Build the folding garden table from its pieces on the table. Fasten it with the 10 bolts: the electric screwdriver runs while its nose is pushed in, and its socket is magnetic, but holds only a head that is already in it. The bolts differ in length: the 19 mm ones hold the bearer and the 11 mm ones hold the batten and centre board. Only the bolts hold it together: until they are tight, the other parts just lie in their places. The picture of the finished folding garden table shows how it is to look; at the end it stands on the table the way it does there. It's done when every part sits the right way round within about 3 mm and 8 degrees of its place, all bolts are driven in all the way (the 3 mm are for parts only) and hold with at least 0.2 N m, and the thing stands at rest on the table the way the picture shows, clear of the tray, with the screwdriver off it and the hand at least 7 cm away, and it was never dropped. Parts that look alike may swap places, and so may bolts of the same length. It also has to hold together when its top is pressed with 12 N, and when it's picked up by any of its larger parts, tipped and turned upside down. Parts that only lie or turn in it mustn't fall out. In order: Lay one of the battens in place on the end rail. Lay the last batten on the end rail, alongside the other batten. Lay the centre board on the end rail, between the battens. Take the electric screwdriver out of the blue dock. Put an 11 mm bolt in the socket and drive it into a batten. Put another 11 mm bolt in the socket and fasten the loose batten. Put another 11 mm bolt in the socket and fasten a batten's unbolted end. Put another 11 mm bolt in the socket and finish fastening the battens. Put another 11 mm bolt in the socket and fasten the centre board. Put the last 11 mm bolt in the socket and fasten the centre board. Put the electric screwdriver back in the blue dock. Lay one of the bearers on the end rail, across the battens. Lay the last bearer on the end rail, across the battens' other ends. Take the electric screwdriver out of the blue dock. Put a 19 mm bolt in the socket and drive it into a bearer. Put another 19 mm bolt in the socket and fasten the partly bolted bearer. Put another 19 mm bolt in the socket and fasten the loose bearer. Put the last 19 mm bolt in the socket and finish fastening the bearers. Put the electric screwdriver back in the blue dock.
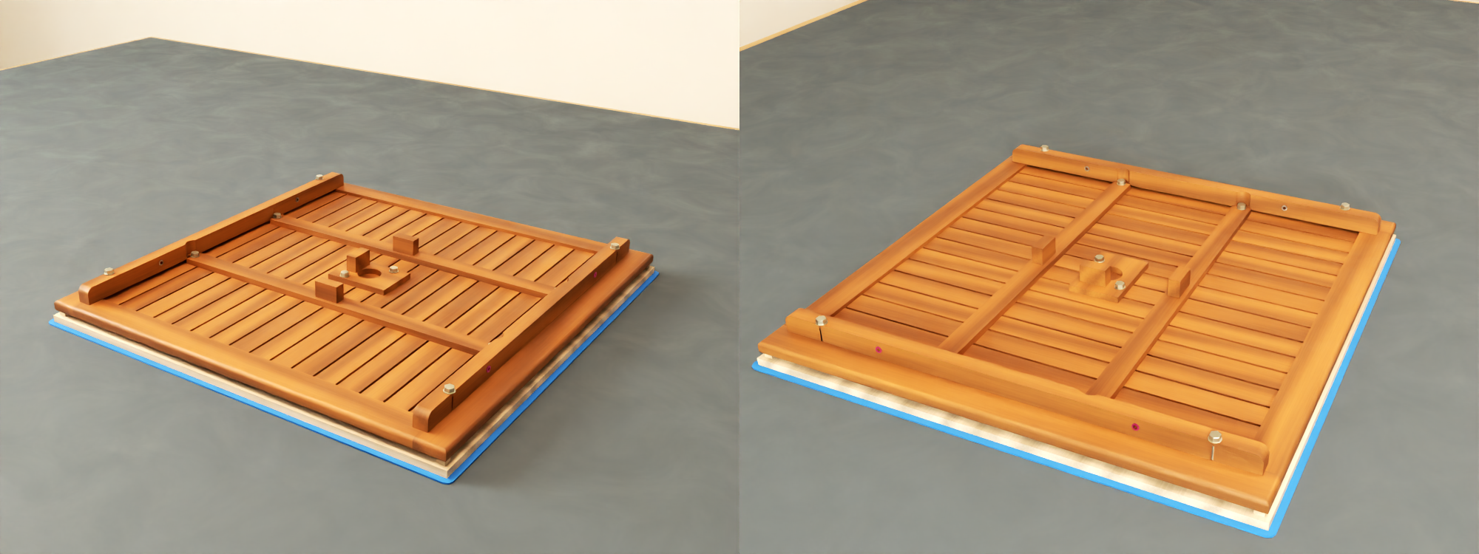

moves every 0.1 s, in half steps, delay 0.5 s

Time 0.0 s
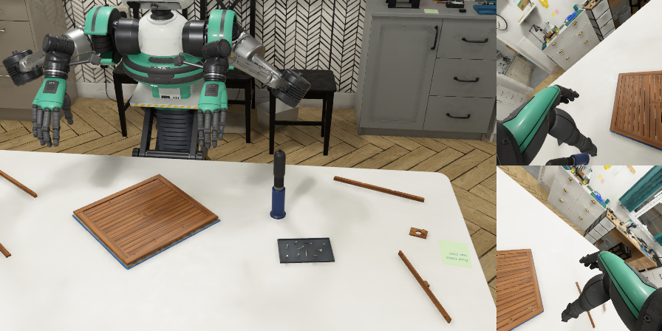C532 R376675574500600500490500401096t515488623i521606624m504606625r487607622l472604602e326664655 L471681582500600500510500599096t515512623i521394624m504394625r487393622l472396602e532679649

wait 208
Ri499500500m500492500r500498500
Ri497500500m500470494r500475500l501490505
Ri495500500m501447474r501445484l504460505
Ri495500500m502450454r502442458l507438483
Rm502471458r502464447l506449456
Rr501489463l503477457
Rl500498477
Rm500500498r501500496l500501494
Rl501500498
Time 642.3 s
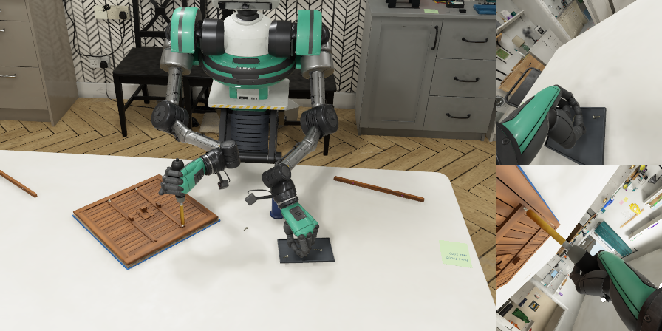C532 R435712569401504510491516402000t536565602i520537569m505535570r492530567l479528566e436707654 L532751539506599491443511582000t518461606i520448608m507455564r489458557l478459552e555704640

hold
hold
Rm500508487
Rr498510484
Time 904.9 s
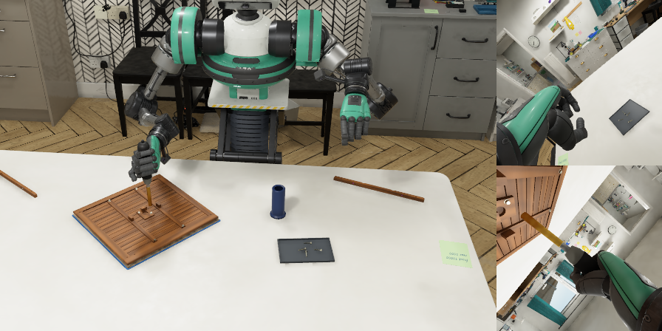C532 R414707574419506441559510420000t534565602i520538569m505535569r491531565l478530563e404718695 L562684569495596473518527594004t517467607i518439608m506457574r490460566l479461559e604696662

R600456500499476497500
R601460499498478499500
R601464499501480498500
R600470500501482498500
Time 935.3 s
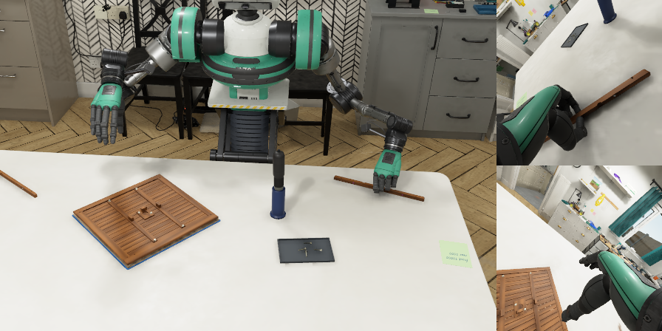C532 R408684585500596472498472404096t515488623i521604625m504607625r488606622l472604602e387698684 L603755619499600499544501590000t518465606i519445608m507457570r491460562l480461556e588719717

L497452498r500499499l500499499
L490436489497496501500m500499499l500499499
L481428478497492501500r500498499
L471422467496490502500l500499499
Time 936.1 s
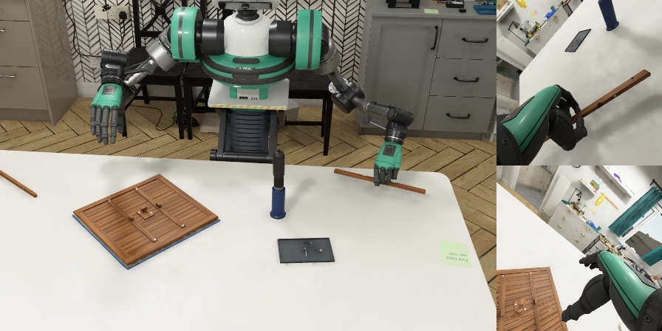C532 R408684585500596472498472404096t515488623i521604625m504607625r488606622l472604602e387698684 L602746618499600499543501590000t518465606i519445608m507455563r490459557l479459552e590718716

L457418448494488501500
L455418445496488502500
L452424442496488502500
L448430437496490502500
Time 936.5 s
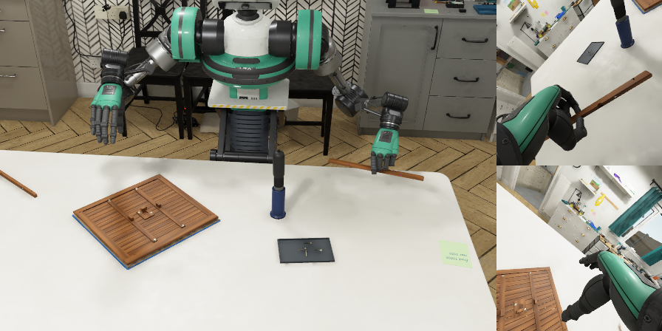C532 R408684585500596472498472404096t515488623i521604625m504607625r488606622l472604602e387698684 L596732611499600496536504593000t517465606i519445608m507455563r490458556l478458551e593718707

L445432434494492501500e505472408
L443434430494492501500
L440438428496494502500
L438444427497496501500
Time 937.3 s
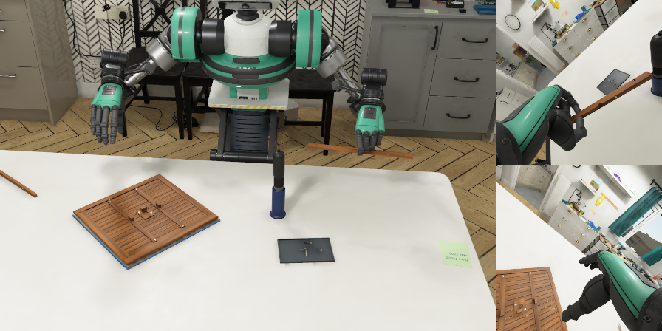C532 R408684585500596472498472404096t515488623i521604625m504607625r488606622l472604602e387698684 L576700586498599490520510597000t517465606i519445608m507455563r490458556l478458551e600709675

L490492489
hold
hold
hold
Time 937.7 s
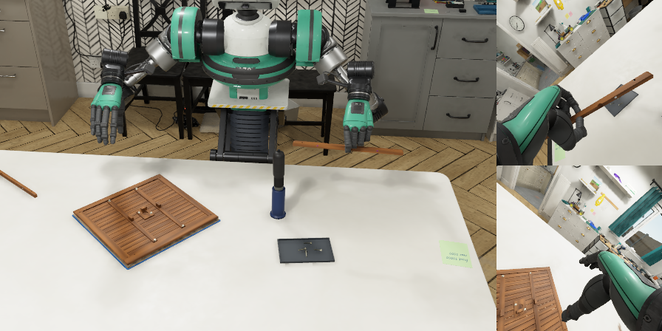C532 R408684585500596472498472404096t515488623i521604625m504607625r488606622l472604602e387698684 L565690572498599489517511598000t517465606i519445608m507455563r490458556l478458551e596701657

hold
hold
hold
B500498500
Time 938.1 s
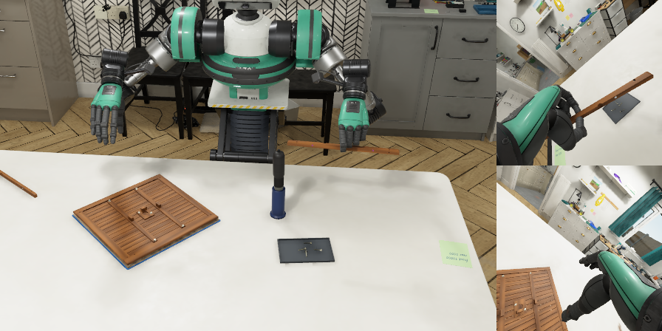C532 R408684585500596472498472404096t515488623i521604625m504607625r488606622l472604602e387698684 L562687568498599489517511598000t517465606i519445608m507455563r490458556l478458551e594699653

B500490500
B500478500
B499465501
B499455501
B499447500
B499442500
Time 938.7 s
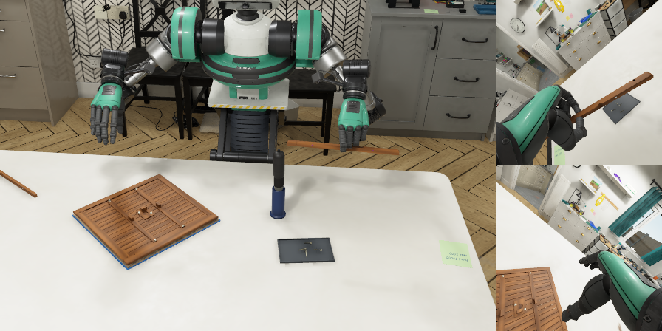C532 R408684585500596472498472404096t515488623i521604625m504607625r488606622l472604602e387698684 L561688568498599489517512598000t517465606i519445608m507455563r490458556l478458551e594700653

B499441501
B499444501
B499449500
B499457500
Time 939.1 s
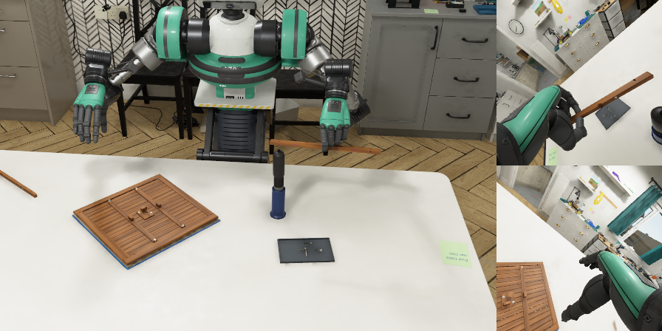C532 R393684587500596472498472404096t515488623i521604625m504607625r488606622l472604602e375698685 L547688570498599489517512598000t517465606i519445608m507455563r490458556l478458551e581700655

B500467501
B500480500
Li501506496
hold
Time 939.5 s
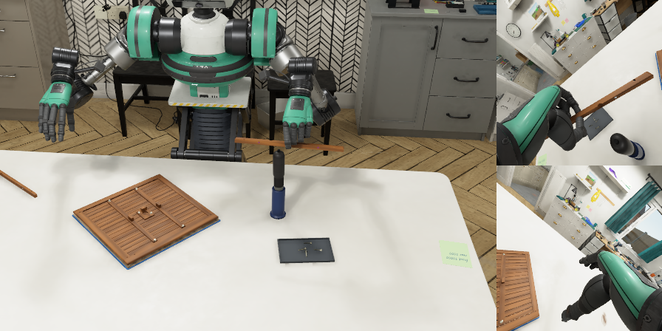C532 R370684589500596472498472404096t515488623i521604625m504607625r488606622l472604602e352698687 L523687573498599489517512598000t517465606i519445608m507455563r490458556l478458551e559700657

hold
hold
hold
hold
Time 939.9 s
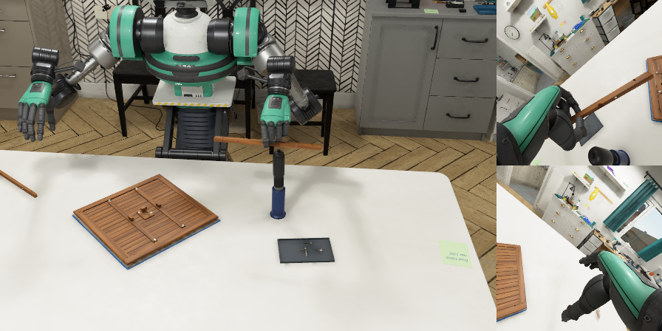C532 R358684590500596472498472404096t515488623i521604625m504607625r488606622l472604602e338698688 L511687574498599489517511598000t517465606i519445608m507455563r490458556l478458551e545700659

hold
hold
hold
hold
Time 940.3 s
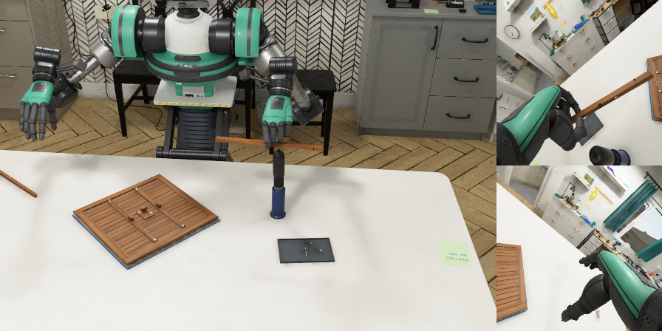C532 R359684590500596472499472404096t515488623i521604625m504607625r488606622l472604602e338698689 L513688574498599489517512598000t517465606i519445608m507455563r490458556l478458551e545700659

hold
hold
hold
hold
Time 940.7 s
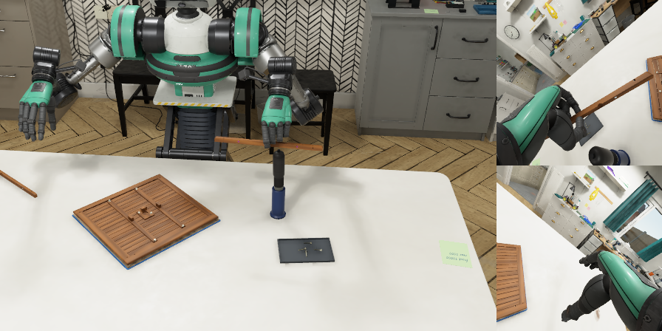C532 R359684590500596472498472404096t515488623i521604625m504607625r488606622l472604602e338698689 L512688574498599489517512598000t517465606i519445608m507455563r490458556l478458551e544700659

hold
hold
hold
hold
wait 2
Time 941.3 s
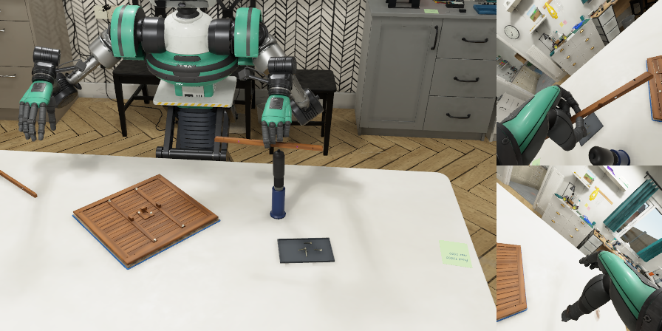C532 R359684590500596472498472404096t515488623i521604625m504607625r488606622l472604602e338698689 L512688574498599489517512598000t517465606i519445608m507455563r490458556l478458551e545700659

hold
hold
hold
hold
hold
hold
hold
hold
hold
Lt500496498
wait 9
Ri499502499m500491500r500498500
Ri497502499m500470494r500475500l501490505
Ri495502499m501447474r501445484l504461505
Ri495503499m502450454r502442459l507438483
Rm503471458r501464448l506450457
Rr501488466l502477457
Rm500499492r501498488l500499476
Rr501500498l501500494
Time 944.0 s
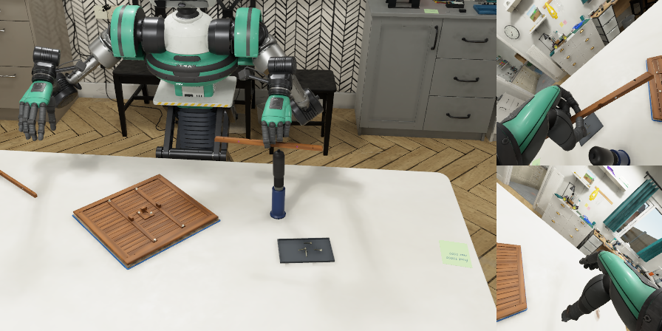C532 R359684590500596472498472404095t515488623i520603625m504593624r488599622l472602604e338698689 L512688574498599489517512598000t517465606i519445608m507455563r490458556l478458551e545700659

Rm500500499r500501496l501500496
hold
Rr500500498l500500498
Rr500500499l500500499
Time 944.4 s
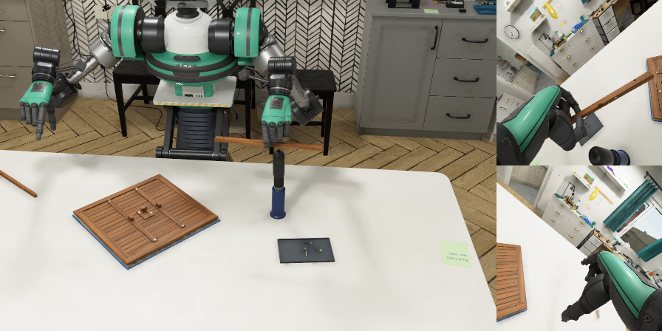C532 R359684590500596472498472404071t515488623i515604624m506544577r489540572l478538569e338698689 L512688574498599489517512598000t517465606i519445608m507455563r490458556l478458551e545700659

hold
hold
R503502499498498499500 L496500500
R510506492498496496500 L483506496500496500500
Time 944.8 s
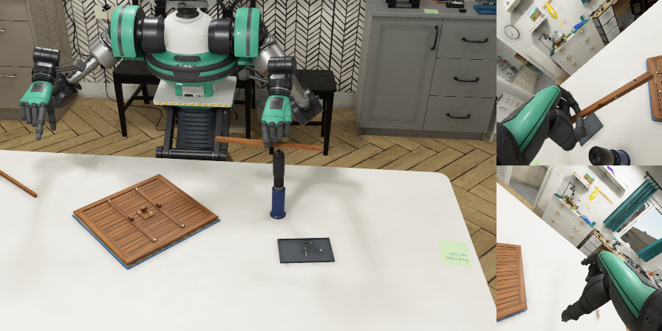C532 R359684590500596472498472404071t515488623i515604624m506544574r490540567l479539560e338698689 L512688574498599489517512598000t517465606i519445608m507455563r490458556l478458551e545700659

R521516485494492491500 L465514492502492501500
R534528477491484485500 L440524485502486501500
R544540469490478479500 L422530481503482499500
R553548463492474476500 L410536480503480499500
R556554458497472475500 L410538480503478499500
R557564456504472476500 L414544482502476501500
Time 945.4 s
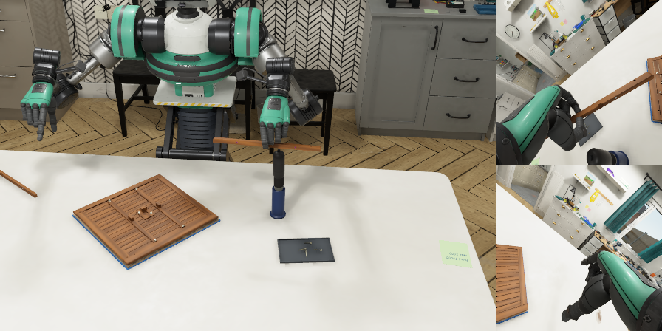C532 R359684590501596471499471404071t515488623i515604624m506544574r490540566l479539560e338699689 L511688574498599489516512598000t517465606i519445608m507455563r490458556l478458551e544700658

R555570455508472477500 L417546482502474501500
R553574458515474476500 L418552483503472502500
R548574459520476477500 L420556484504472500500
R544574462524478477500 L423560483504470500500
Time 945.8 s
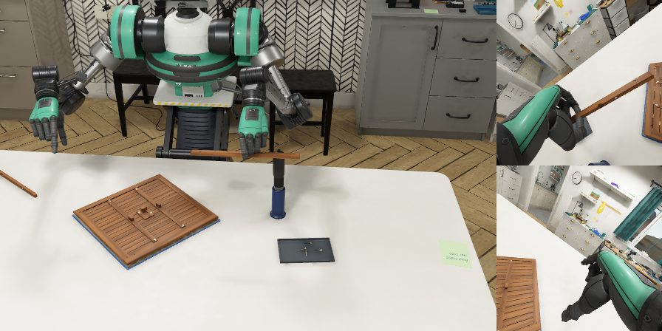C532 R370693583520592468510465407071t515488623i515604624m506544574r490540566l479539560e343705689 L495695570499600491503509600000t517465606i519445608m507455563r490458556l478458551e536701653

R542574465526480479500 L424562484502468501500
R540574468527482480500 L429564485502468501500e443492485
R536574471528484482500 L430570486504468500500
R535570472528486482500 L432570484504466500500e432482484
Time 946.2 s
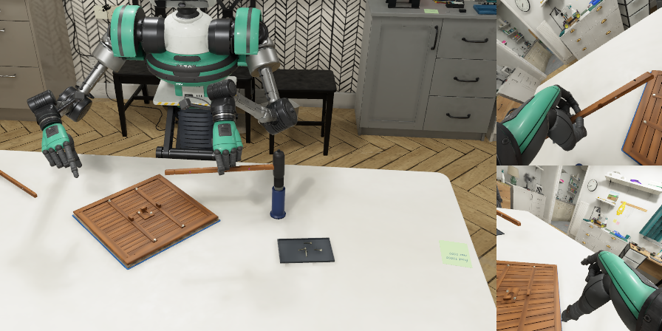C532 R382707574540590481522470407071t515488623i515604624m506544574r490540566l479539560e350708682 L478705566500600493484507598000t517465606i519445608m507455563r490458556l478458551e523703649

R530562476525488483500 L432572484503466502500
R523546484518490488500 L435572482503466502500e419472488
R514528490512494493500 L440574485503470502500e426460485
L452568490502476501500e443456485
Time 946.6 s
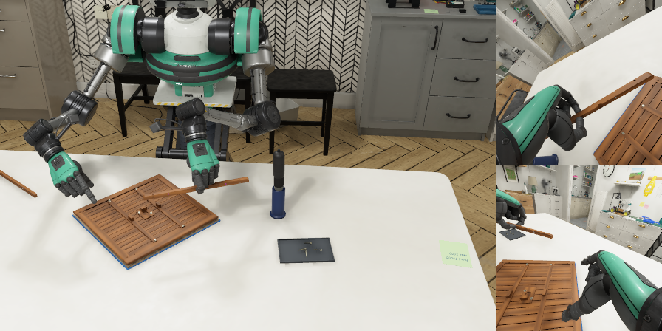C532 R391722568555584504532484407071t515488623i515604624m506544574r490540566l479539560e358706671 L463718563501600496463504593000t517465606i519445608m507455563r490458556l478458551e509704646

L470560495502484501500e461466487
L485552497502492501500e479480491
R500500500 L493542500
L499528502e501496498
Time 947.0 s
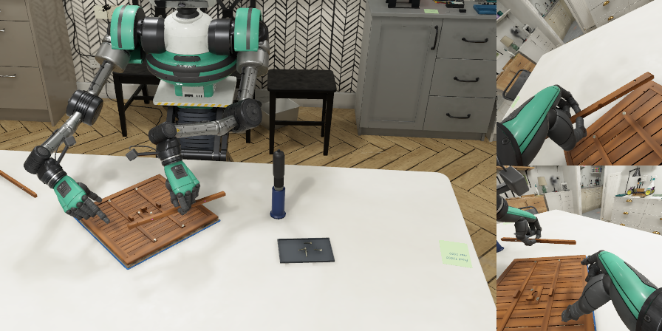C532 R397733565562575522539494408071t515488623i515604624m506544574r490540566l479539560e366700659 L450733559500600499442501582000t517465606i519445608m507455563r490458556l478458551e494700644

L501518503
hold
hold
hold
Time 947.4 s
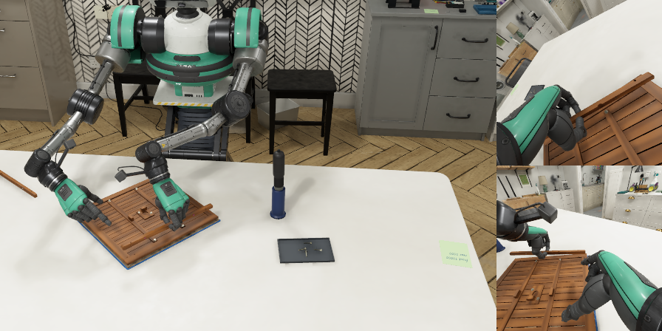C532 R397734564562575523539496408071t515488623i515604624m506544574r490540566l479539560e368698657 L444744558500600501434500575000t517465606i519445608m507455563r490458556l478458551e485692641

hold
hold
hold
hold
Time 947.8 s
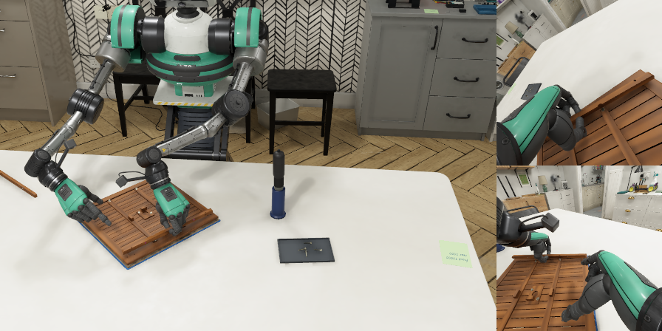C532 R397734564562575523539496408071t515488623i515604624m506544574r490540566l479539560e368698657 L444748558500600501435499576000t517465606i519445608m507455563r490458556l478458551e485692641

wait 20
L500500500500498500500
L502500501498498499500
L502500501497496498500e505498496
L502502501495496497500
L503502499495494497500
L502504501495494497500e497492498
L502506501
L502506501498498499500
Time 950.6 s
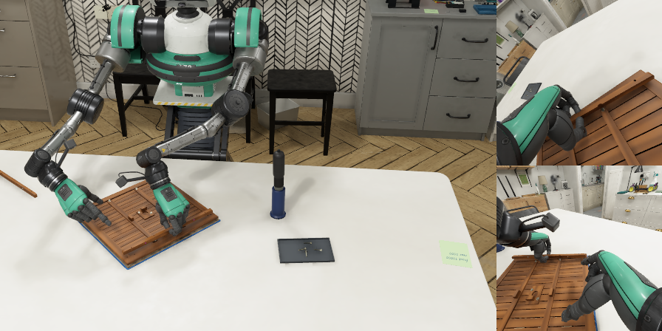C532 R397734564562575523539496408071t515488623i515604624m506544574r490540566l479539560e368698657 L444748558500600500434500575000t517465606i519445608m507455563r490458556l478458551e485692641

Le501496498
L499502502
L500500500e505492496
hold
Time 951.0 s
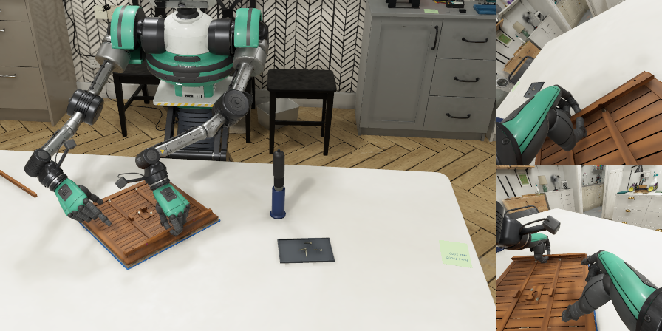C532 R397734564562575523539496408071t515488623i515604624m506544574r490540566l479539560e368698657 L445749558502600497432503573000t517465606i519445608m507455563r490458556l478458551e485691640

L500500500
Le503492495
L502500501
hold
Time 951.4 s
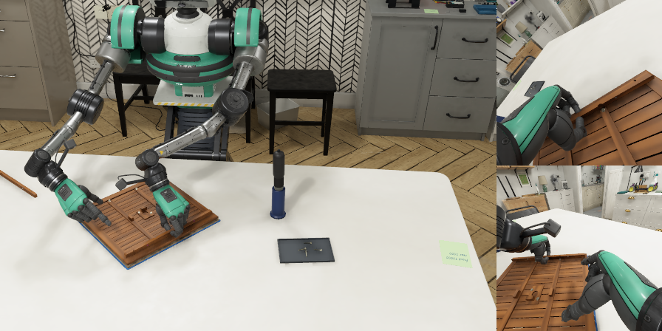C532 R397734564562575523539496408071t515488623i515604624m506544574r490540566l479539560e368698657 L445750558503600496431505572000t517465606i519445608m507455563r490458556l478458551e485690640

L501500503e504494498
hold
L497500501
Le498490496
